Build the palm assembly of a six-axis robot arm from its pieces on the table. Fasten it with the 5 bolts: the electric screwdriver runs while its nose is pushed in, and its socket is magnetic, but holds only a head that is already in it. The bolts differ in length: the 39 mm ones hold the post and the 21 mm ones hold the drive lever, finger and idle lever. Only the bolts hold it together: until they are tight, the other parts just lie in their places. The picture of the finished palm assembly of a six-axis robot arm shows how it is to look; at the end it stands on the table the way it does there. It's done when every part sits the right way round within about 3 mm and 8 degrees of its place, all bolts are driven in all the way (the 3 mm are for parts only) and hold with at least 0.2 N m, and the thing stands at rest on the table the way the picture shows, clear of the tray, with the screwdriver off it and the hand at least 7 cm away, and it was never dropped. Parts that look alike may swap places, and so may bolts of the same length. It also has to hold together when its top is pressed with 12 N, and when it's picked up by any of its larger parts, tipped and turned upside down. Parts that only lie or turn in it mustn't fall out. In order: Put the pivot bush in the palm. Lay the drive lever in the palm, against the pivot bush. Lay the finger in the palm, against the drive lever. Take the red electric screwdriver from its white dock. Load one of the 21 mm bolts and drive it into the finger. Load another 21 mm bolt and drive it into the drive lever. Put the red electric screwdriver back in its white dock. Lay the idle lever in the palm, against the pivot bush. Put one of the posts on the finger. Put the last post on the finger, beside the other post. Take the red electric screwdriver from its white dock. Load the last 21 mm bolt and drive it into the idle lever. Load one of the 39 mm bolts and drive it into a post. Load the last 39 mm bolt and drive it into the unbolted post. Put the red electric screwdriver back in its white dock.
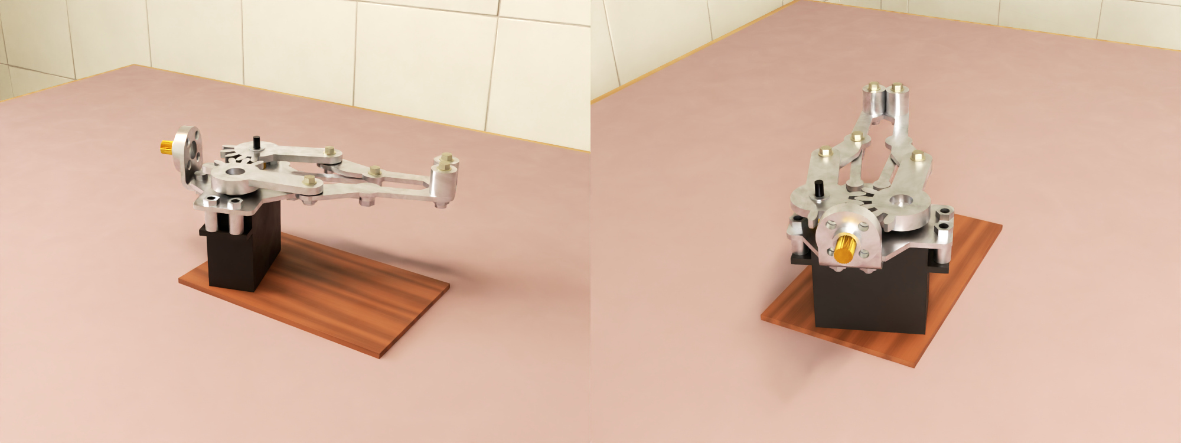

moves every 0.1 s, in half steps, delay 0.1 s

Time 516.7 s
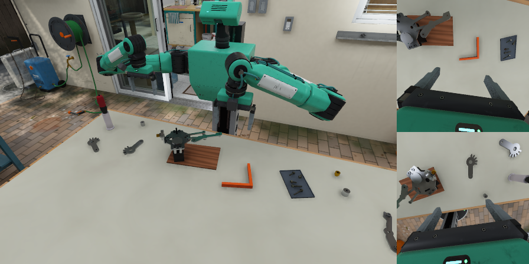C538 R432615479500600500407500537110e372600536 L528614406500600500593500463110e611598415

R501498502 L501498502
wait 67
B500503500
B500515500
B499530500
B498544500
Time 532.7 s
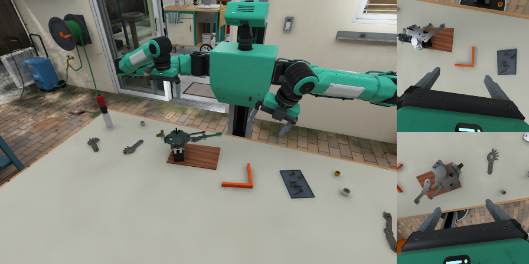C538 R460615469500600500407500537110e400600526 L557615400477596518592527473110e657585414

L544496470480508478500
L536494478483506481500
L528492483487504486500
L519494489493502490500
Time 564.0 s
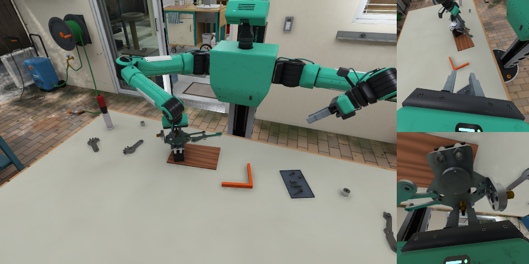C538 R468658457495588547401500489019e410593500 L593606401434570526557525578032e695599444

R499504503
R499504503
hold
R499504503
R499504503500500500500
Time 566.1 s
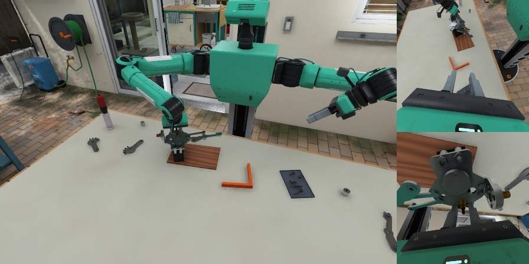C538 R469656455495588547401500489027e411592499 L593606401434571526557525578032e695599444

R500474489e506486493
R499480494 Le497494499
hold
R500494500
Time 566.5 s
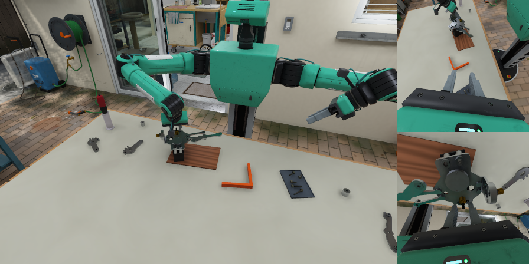C538 R469651453495588547401500489027e413589498 L593606401434571526557524578032e695599444

hold
hold
hold
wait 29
R497494503498502501515
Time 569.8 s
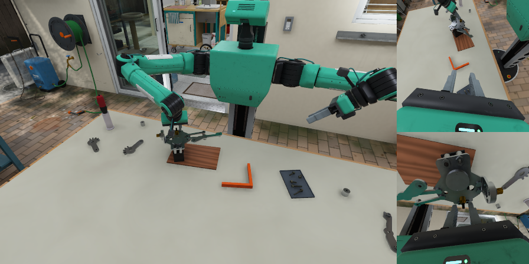C538 R469651453495588547401500489027e413589498 L593606401434570526557525578032e695598444

R495486502497508503500
R489476505495518509500
R482468508493530514500
R474462511491542519500
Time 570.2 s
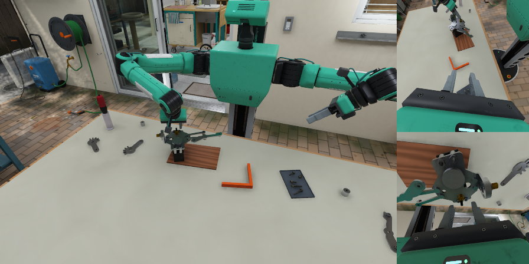C538 R467648453495589545400495498042e412587499 L593606401434570526557525578032e695598444

R468462512491554524500
R464468512489562529500e488470538
R462476512489566529500
R463482514488568527500
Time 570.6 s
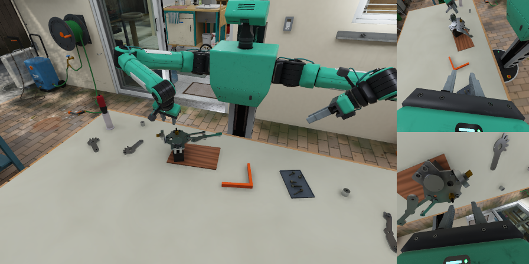C538 R460640455495592540410478539042e409582507 L593606401434570526557525578032e695598444

R461488515488568527500
R460492513488568527500e488486542
R460494513489568525500
R460500513488570523500
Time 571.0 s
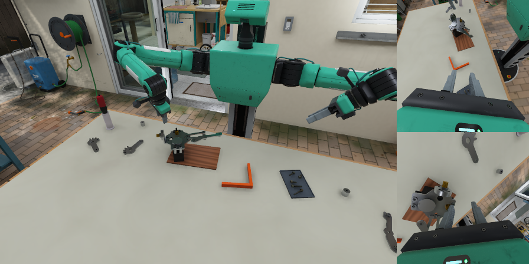C538 R452638457496594534446469578042e406579517 L592606401434570526557525578032e696598444

R460508513487570521500
R460518513487570521500e489504540
R463528514489570520500
R463534514489572520500
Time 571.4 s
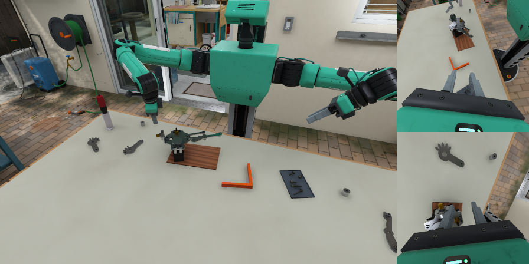C538 R444641460497596527498473596042e403579526 L592606401434571526557525578032e695598444

R460542513488572518500
R460544513488570516500e490518537
R463546514489572514500
R462542512489572514500
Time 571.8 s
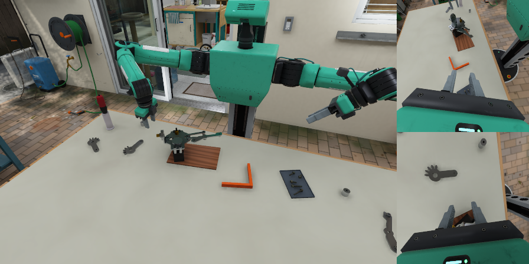C538 R435650462497598521550483585042e401583535 L592606401434571526557525578032e695598444

R462544512488572512500
R462544512490572511500e494520536
R463546514489574509500
R462544512489574509500
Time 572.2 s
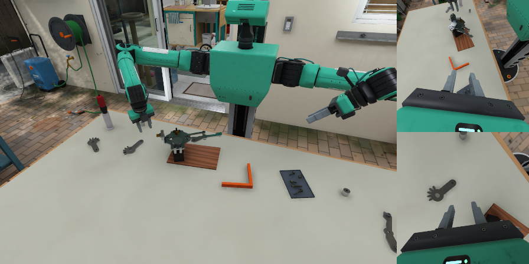C538 R427660465498599514588494548042e399588543 L592606401434571526557525578032e695598444

R462546512490574507500
R461544511489572505500e497516528
R462544512489572505500 Le498498496
R464540512491570504500
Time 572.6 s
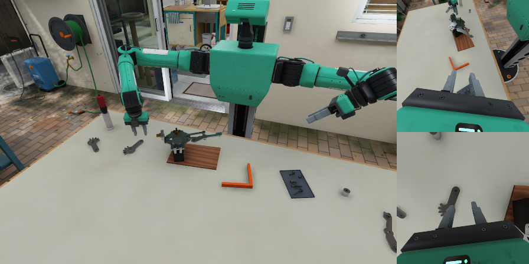C538 R419670467500600507600501496042e398593550 L592606401434571526557525578032e695598444

R470536511492562501500e500530526
R475528509492548501500 Le496500495
R482520508496534502500e499516513
R489510505498522501500
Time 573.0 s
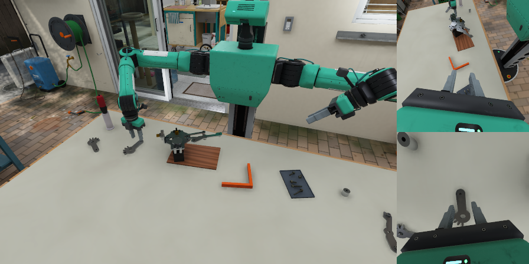C538 R413677469500600502589501455042e398597556 L592606401434571526557524578032e695599444

hold
R500498500498502501500
R501498502
hold
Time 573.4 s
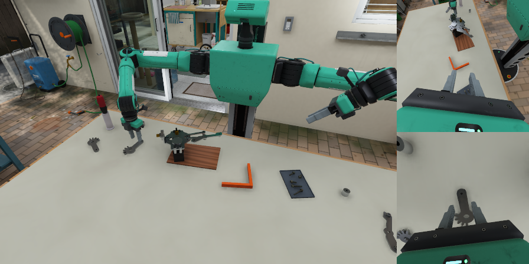C538 R412679469500600501586500449042e398599557 L592606401434571526557525578032e695599444

hold
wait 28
R501504502
R500510500
R500520500
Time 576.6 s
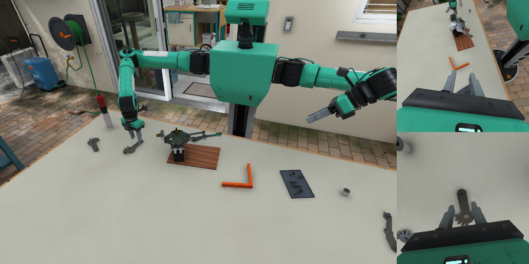C538 R412679469500600501586500449042e398599558 L592606401434571526557525578032e695599444

R502528499497498499500
R503532501
R501528502
R500520500
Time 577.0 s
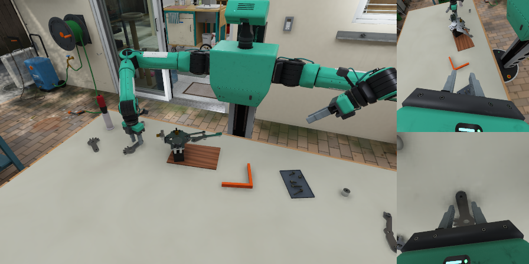C538 R412685469501600500587500450042e398600556 L592606401434571526557525578032e695599444

R500512500
R501504502
hold
hold
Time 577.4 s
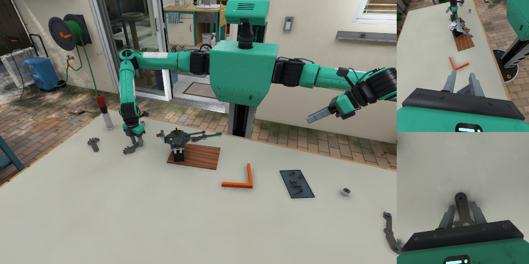C538 R412688469500600500587500450042e398601555 L592606401434571526557525578032e695599444

R501498502500500500476
hold
hold
hold
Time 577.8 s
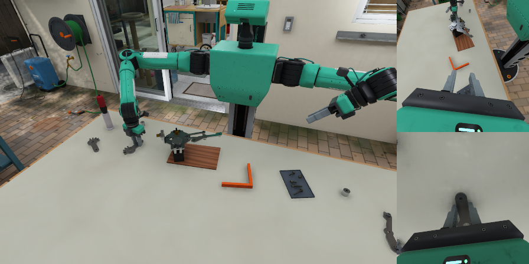C538 R412688469500600500587500450026e398601555 L592606401434571526557525578032e695599444

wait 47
L503500501502500499509
R500492500 L508508494505496496500
R504480498500502500500 L517518484507488490500
R514464496500506500500 L529532472512480484500
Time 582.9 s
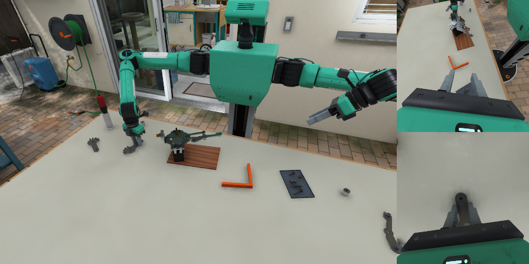C538 R412687469501600500587500450026e398601555 L593607400435571527556521580041e695599444

R524450494500510500500 L542546462516472478500
R536436488500514500500e501480488 L552556449521464473500
R547424482500518500500 L559564441522458471500e496502495
R556418478500522500500 L561566436521454469500
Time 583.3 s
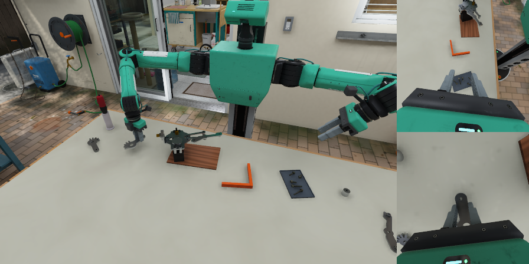C538 R418676467501600500582499443026e398598555 L603618390442578523538501592041e695600444

R560418478500524500500 L562566438520454467500
R562418477500526500500 L562570438519452468500
R563418475502526499500 L560568439518450470500
R565418474502526499500 L560568439516450471500
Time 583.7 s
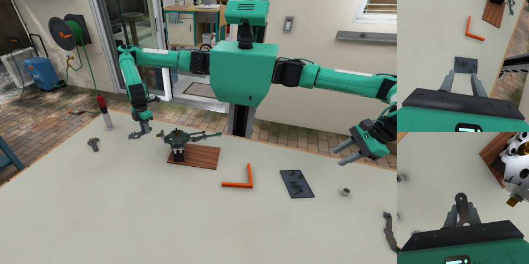C538 R430658461500600500570500428026e398592549 L616633377454587518503481598041e694600442

R569422474500528500500 L560568437513450470500
R575432472500530500500 L560566437509448472500
R580444469500532500500 L560566439508446473500e482498479
R586462467499534498500 L562566438508446473500
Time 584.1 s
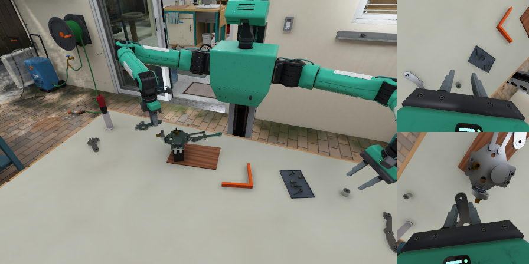C538 R445643455500600500553500415026e400584538 L629647363467594512462475589041e692602439

R590478467499538498500e527458418 L561564436506446473500
R594492465500540500500 L560566437502446475500
R593504464500538500500 L560566437500444476500
R590520465499536498500 L560564437498444477500
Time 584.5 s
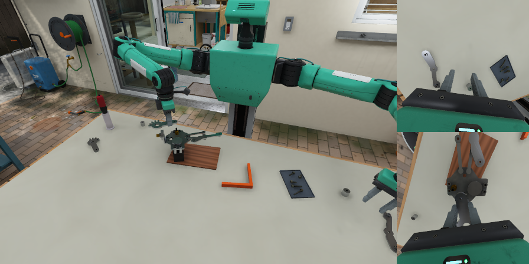C538 R465640447499600500528501404026e406575521 L642662349481598507427481565041e687602433

R580534469499534498500 L558562438497446477500
R564542476499528498500e535496430 L552552444496452480500
R547542484499520498500 L543542455495458485500
R529536492500512500500 L530528469495470489500
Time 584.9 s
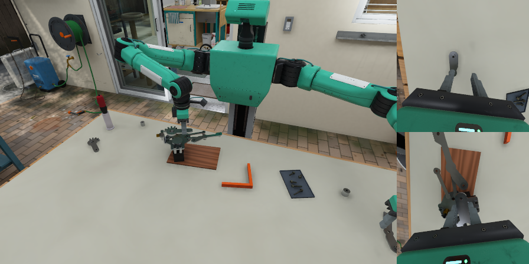C538 R481647440500600500505500400026e414572504 L654675337494600502406494533041e680605427

R514528498500508500500 L518516481497482493500
R504514500 L507506490498492495500
hold
L499498503498500501500
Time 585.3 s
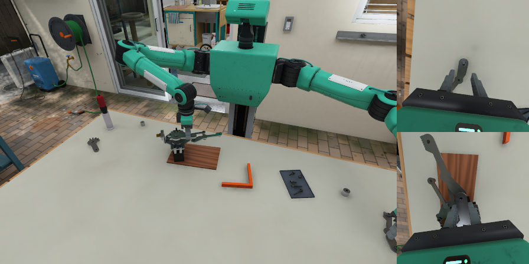C538 R484652439500600501500501400026e416574499 L658679333499600500402499522041e676606423

hold
hold
R499498503 L496496502
hold
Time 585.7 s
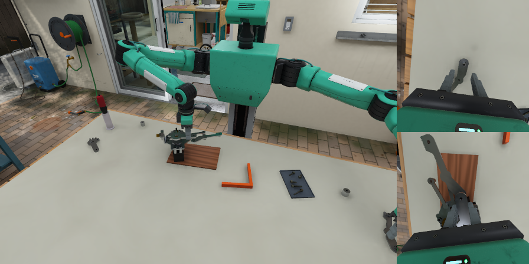C538 R484652439500600501500501400026e416574499 L658679333499600499402499522041e677606424

hold
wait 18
R499500503
R501504502498500501500
R501508502
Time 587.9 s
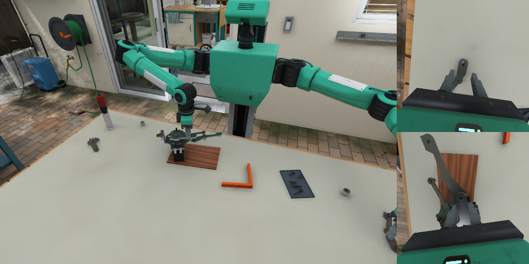C538 R484653439500600500500500400026e416574499 L658679333499600499402499522041e676606424

R502510504
R502512504499500498500
R501514502497500499500
R499514503
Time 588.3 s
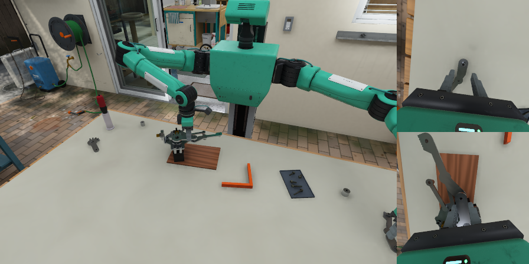C538 R485655439501600500501500400026e416575498 L658679333499600499402499522041e676606424

R499510503
R499504503
R499502503
hold
hold
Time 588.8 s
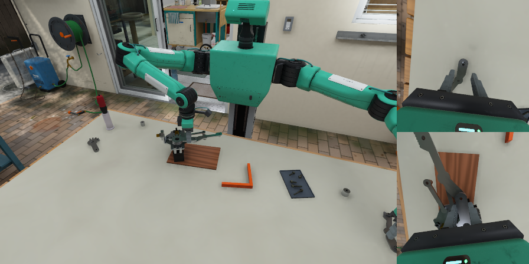C538 R485657439500600499501499400026e416576498 L658679333499600499402499522041e676606424

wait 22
R499500503499500498514
R499500503499500498508
hold
R500496500
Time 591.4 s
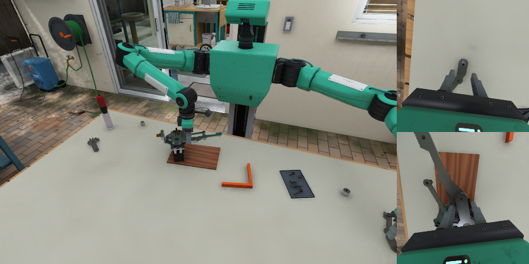C538 R485657439500600499501499400040e416576498 L658679333499600499402499522041e676606424

R501492502
R499484503
R499476503500500500504
R499470503
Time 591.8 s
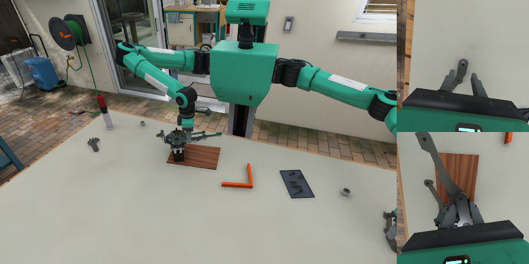C538 R485656439500600499501499400034e416576498 L658679333499600499402499522041e676606424

R500466504
R499468503
R499474503
R499486503
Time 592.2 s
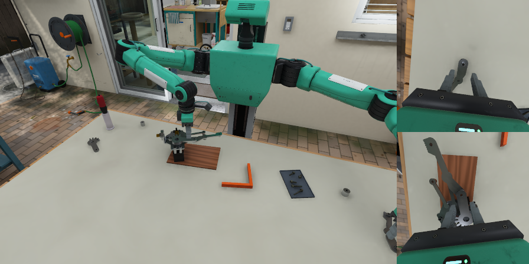C538 R485650439500600499501499400034e416573500 L658679333499600499402499522041e676606424

R499494503
hold
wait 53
L499498503
L499506503
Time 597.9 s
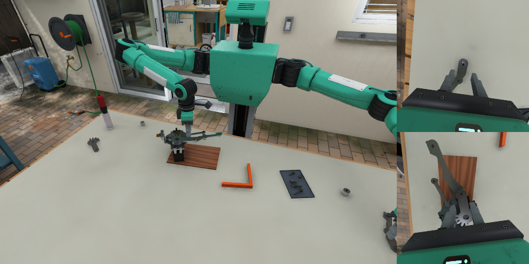C538 R485648440500600499501499400034e416572500 L658679333499600499402499522041e676606424

L501514502499500498500
L500524500
L500528500
L501530502
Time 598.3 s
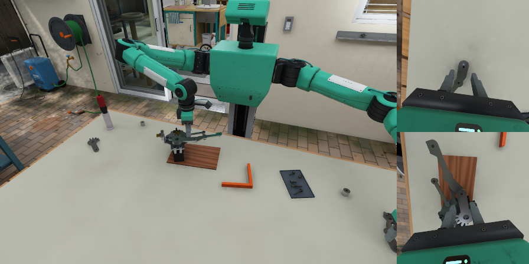C538 R485648440500600499501499400034e416572500 L658683332499600499402500522041e676608423

L501524502
L501516502
L499508503
hold
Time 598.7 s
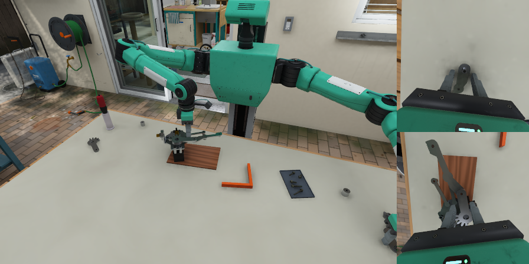C538 R485648440500600499501499400034e416572500 L658688332499600499402500522041e675610422

hold
L499498503500500500476
hold
hold
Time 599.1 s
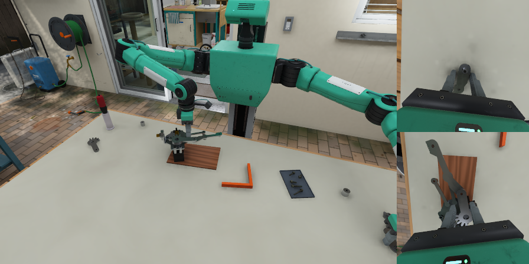C538 R485648440500600499501499400034e416572500 L658688332500600499402500522026e675610422

hold
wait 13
R499498503499500498495 L497496503
R500496500498500496500 L495490504
R502494499498500495500 L492482506501498502500
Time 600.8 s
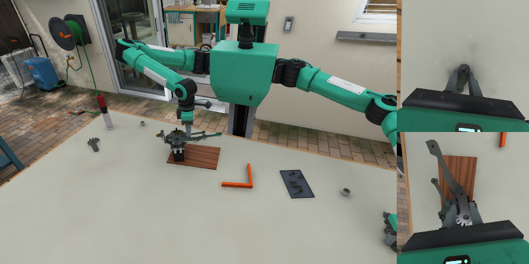C538 R485648439501600499501499400029e416573500 L658688332500600499402500522026e675610422

R505490498496498491500 L481472512502494505500
R507486497494498485500 L466466522504492509500
R509484496491496480500 L445460533506488515500e510484507
R512480493490496478500 L429458542511484519500
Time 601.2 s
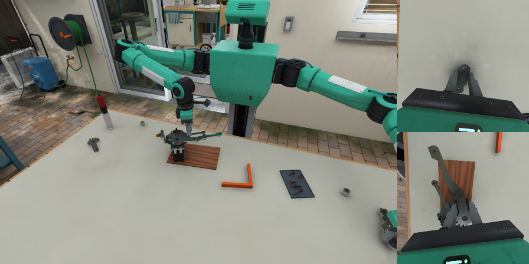C538 R486646438508600496501496400029e414574502 L654684334496600500402496518026e676609424

R513478490489496474500 L416460548512482523500
R515478489488496473500 L408464549513480525500
R515474489486494473500 L402462551515480524500
R516472491486494473500 L403460553518480525500
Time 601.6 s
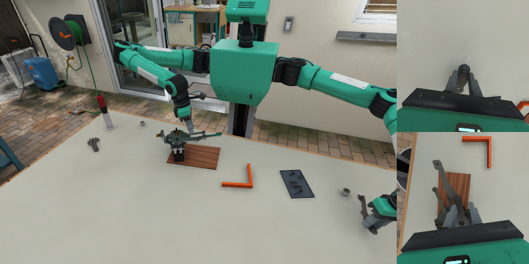C538 R489642436526596489503488401029e409578508 L637676344480598507402480505026e680606427

R514474492488496473500 L406460554519480524500
R515474489488496473500 L406462554519480524500e503496501
R515474489486496473500 L407462552519480524500
R514472492486496473500 L409460551519482524500
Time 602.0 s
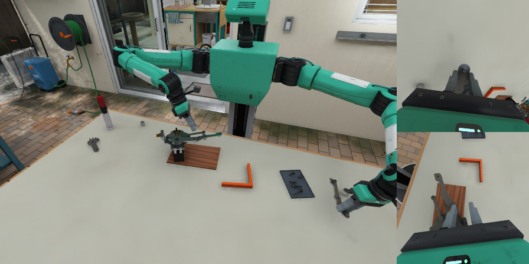C538 R492636433544588482504478402029e406584513 L617668354462591514408464487026e682606428

R514472492486496473500 L408458549521482523500
R516472491485496471500 L406458550523482523500
R513472490485496471500 L404460551523484523500
R513472490486496473500 L405460553523484523500e492500491
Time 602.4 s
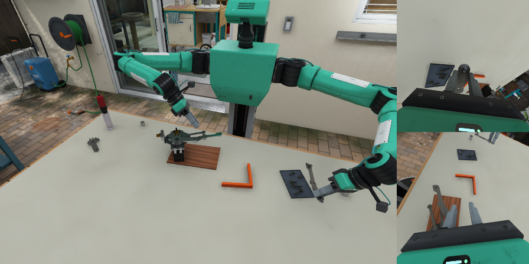C538 R496631431561575475501468405029e403590517 L598660365445581521418453468026e682606428

R513472490484496474500e494526511 L407460552525484522500
R514472492484498474500 L407458552525484522500
R514470492486498473500 L408458554525486522500
R512470493486496473500 L410460553526488519500
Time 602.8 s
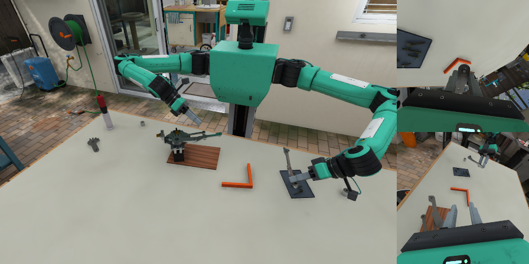C538 R499625428575559469496458409029e402596520 L578652375431567527430448450026e681606427

R511468491483496472500 L409458551527488521500
R511470491483498472500 L409458551527488521500
R513470490484498474500 L409458551529490520500
R513470490484498474500 L411458550528492518500
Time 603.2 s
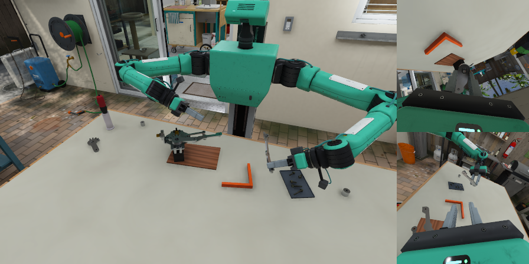C538 R501619426585539466489450414029e401604521 L558644386420550532443450435026e677608424

R512470493484498474500 L409460551529492520500
R510470493484500474500 L411458550529492520500e463514475
R508472494487500475500 L413458551528494518500
R508474494488500477500 L413456551528494518500
